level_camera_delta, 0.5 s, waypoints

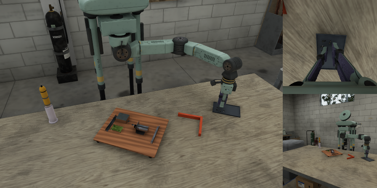R 447 738 931, 0 100 0, 28 0 96, 12. Base. Camera 779, -1 58 81, 100 1 0

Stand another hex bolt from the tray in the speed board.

R495507502500500500498 B500500500
